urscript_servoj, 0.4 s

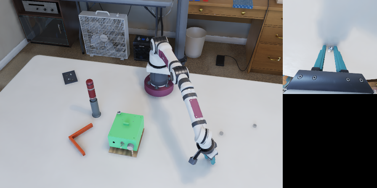R joints -27 78 34 -8 91 -146, 445 315 776, -26 22 -94, -64 -77 0, 25. Camera 1150 214 1787, -71 -20 -68, -24 97 -3
servoj([-0.4772, 1.3648, 0.5922, -0.1424, 1.5884, -2.5432])
rq_move(174)

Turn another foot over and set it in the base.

servoj([-0.4757, 1.3443, 0.6386, -0.1279, 1.5569, -2.5405])
